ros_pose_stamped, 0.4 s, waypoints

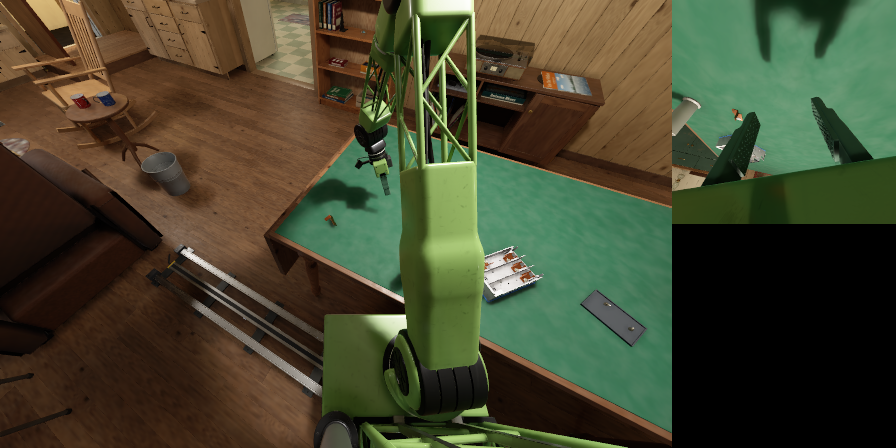R 694 -11 98, -25 -35 -90, 97 -2 -26, 69. Base. Head 0 54. Camera 14 194 790, 59 0 -81, 0 -100 0
pose: {position: {x: 0.6940, y: -0.0114, z: 0.0977}, orientation: {x: 0.680, y: 0.699, z: -0.218, w: 0.032}}
gripper: {position: 0.0686}
base: {forward: 0.0000, left: 0.0000, turn_left: 0.000}
head: {pan: -0.001, tilt: 0.944}

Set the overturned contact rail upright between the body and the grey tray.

pose: {position: {x: 0.6936, y: -0.0108, z: 0.0983}, orientation: {x: 0.680, y: 0.699, z: -0.217, w: 0.032}}
base: {forward: -0.0268, left: -0.0481, turn_left: 0.209}
